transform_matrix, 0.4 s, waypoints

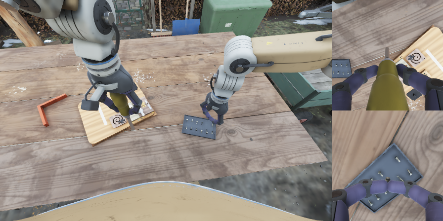R 388 -184 60, 1 -2 -100, -84 -55 0, 0, tips 0 -7 129, 0 7 130. L 305 115 257, 0 1 -100, 19 98 1, 22, tips 0 19 146, 0 -19 146. Base. Head 0 57. Camera 93 -1 580, 54 0 -84, 0 -100 0
right matrix: 0.547 -0.837 0.009 0.388 -0.837 -0.547 -0.023 -0.184 0.024 0.005 -1.000 0.060; gripper: 0.000; thumb: 0.000 -0.007 0.129; index: 0.000 0.007 0.130
left matrix: -0.982 0.189 -0.004 0.305 0.189 0.982 0.012 0.115 0.006 0.011 -1.000 0.257; gripper: 0.022; thumb: 0.000 0.019 0.146; index: 0.000 -0.019 0.146
base: 0.000 0.000 0.000
head: -0.001 0.994

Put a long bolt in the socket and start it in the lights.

right matrix: -0.126 -0.992 0.000 0.387 -0.992 0.126 -0.004 -0.178 0.004 0.000 -1.000 0.064; thumb: 0.000 -0.003 0.127; index: 0.000 0.000 0.126
left matrix: -0.982 0.189 -0.005 0.305 0.189 0.982 0.011 0.115 0.007 0.010 -1.000 0.259; gripper: 0.007; thumb: 0.000 -0.011 0.131; index: 0.000 0.024 0.117
